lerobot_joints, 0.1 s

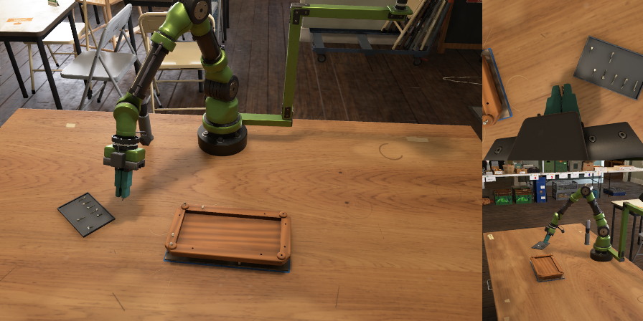R joints 24 20 -16 121 38 27 -73, 367 -233 83, 42 -8 -90, -19 -98 1, 6. Camera 1166 121 830, -79 -4 -61, -6 100 1
{"j1.pos": 23.9, "j2.pos": 19.9, "j3.pos": -15.8, "j4.pos": 120.7, "j5.pos": 37.8, "j6.pos": 26.9, "j7.pos": -72.8, "grip.pos": 7}

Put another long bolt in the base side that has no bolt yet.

{"j1.pos": 13.7, "j2.pos": 18.7, "j3.pos": -19.5, "j4.pos": 118.8, "j5.pos": 21.1, "j6.pos": 36.5, "j7.pos": -65.0, "grip.pos": 0}
